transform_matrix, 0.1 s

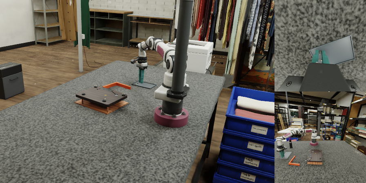R 354 -450 15, 0 0 -100, -84 54 0, 10. Camera -286 1144 587, 36 -86 -36, -92 -40 4
matrix: -0.542 -0.840 0.002 0.354 -0.840 0.542 -0.002 -0.450 0.001 -0.003 -1.000 0.015; gripper: 0.010

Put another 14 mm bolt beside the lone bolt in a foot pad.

matrix: -0.542 -0.840 0.003 0.355 -0.840 0.542 -0.003 -0.450 0.001 -0.004 -1.000 0.014
